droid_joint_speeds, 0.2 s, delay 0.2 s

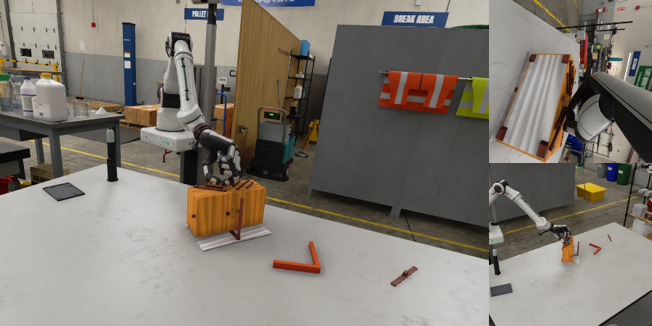R joints -55 39 96 -53 -28 -12, 460 684 162, 63 44 -64, -57 82 0, 0, tips 24 55 154, 26 77 156, 9 62 100, -14 57 90, -30 56 81. Torso joints 534. Base. Camera 1133 1188 503, -81 -51 -30, -55 83 10

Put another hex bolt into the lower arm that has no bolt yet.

[-0.02, 0.00, 0.13, 0.57, -0.18, -0.56, 1.00, 0.000, 0.000, 0.000, 0.000, 0.000, 0.000, 0.000, 0.000, 0.000, 0.000, 0.000, 0.000, 0.000, 0.000, 0.000, 0.000, 0.000, 0.000, 0.00]
